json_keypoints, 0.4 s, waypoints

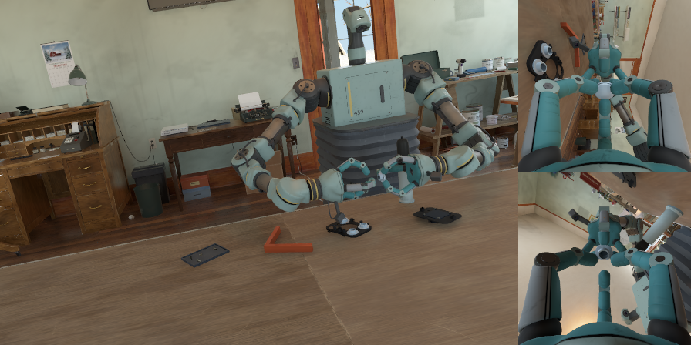R 499 -169 900, 0 100 0, -100 0 0, 23, tips 0 -20 133, 16 9 132, -17 9 132. L 499 -143 901, -1 -100 0, 50 0 86, 22, tips 0 18 131, 17 -9 131, -17 -10 131. Base. Camera 1575 -577 1247, -97 9 -24, 13 98 -15
{"right": {"points": [499.0, -289.1, 900.2, 520.2, -169.1, 900.2, 477.7, -169.1, 900.3], "thumb": [0.0, -19.9, 132.7], "index": [16.2, 9.2, 132.2], "middle": [-16.8, 9.5, 132.3]}, "left": {"points": [499.6, -22.6, 900.7, 509.4, -142.7, 918.7, 488.4, -142.5, 882.7], "thumb": [0.0, 17.8, 131.3], "index": [16.7, -9.3, 131.4], "middle": [-17.0, -9.5, 131.5]}, "base": [0.0, 0.0, 0.000]}

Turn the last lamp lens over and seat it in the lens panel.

{"right": {"points": [498.9, -289.1, 900.5, 520.3, -169.1, 900.2, 477.5, -169.1, 900.3], "thumb": [0.0, -19.8, 132.7], "index": [16.5, 9.3, 132.3], "middle": [-17.3, 9.7, 132.4]}, "left": {"points": [499.6, -22.6, 900.8, 505.6, -142.7, 912.3, 492.1, -142.6, 889.2], "thumb": [0.0, 15.8, 129.4], "index": [12.8, -8.5, 129.7], "middle": [-13.3, -7.9, 129.6]}, "base": [0.1, 0.0, 0.000]}
